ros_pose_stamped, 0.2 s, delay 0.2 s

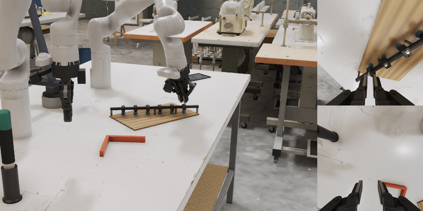R 349 -481 931, 0 -1 -100, -45 89 -1, 34. L 540 54 842, 8 37 -92, -96 26 2, 11. Camera 946 -1486 1326, -30 90 -31, 95 32 1
right_pose: {position: {x: 0.3486, y: -0.4814, z: 0.9312}, orientation: {x: -0.234, y: 0.972, z: -0.003, w: 0.001}}
right_gripper: {position: 0.0342}
left_pose: {position: {x: 0.5404, y: 0.0544, z: 0.8423}, orientation: {x: -0.594, y: 0.780, z: 0.126, w: 0.150}}
left_gripper: {position: 0.0115}

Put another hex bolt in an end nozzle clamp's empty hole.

right_pose: {position: {x: 0.3485, y: -0.4814, z: 0.9313}, orientation: {x: -0.233, y: 0.972, z: -0.003, w: 0.001}}
left_pose: {position: {x: 0.5368, y: 0.0880, z: 0.8512}, orientation: {x: -0.694, y: 0.702, z: 0.116, w: 0.106}}
